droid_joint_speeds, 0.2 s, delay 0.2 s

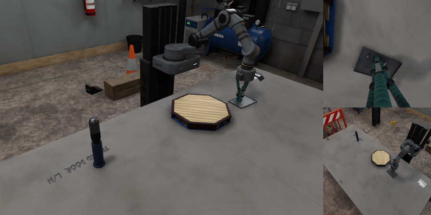R joints -63 69 42 91 -14 55 97, 544 92 14, 0 0 -100, -88 47 0, 6. Torso joints 637. Base. Camera 1182 -1118 715, -63 58 -52, 66 75 4

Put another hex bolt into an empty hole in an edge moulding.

[0.06, -0.07, -0.04, -0.11, -0.06, 0.18, 0.29, 0.96, 0.000, 0.000, 0.000, 0.00]
